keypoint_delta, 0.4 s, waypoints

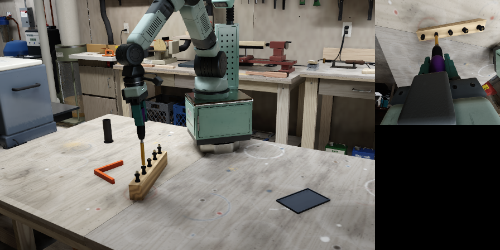R -170 371 1211, 10 99 -2, 19 0 98, 35. Camera 627, -1 31 95, 100 3 0

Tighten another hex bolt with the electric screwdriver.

R500500502507500534494500466
